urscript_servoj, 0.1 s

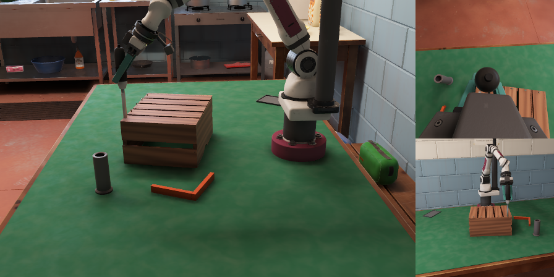R joints -7 23 92 -26 38 18, 544 25 1025, 56 -9 -82, -16 -99 0, 31. Camera 329 1348 1376, -3 -92 -39, -100 4 -2
servoj([-0.1155, 0.3939, 1.6090, -0.4537, 0.6547, 0.3054])
rq_move(157)

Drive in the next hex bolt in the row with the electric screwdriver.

servoj([-0.0987, 0.3577, 1.5625, -0.4339, 0.7424, 0.2192])
rq_move(255)
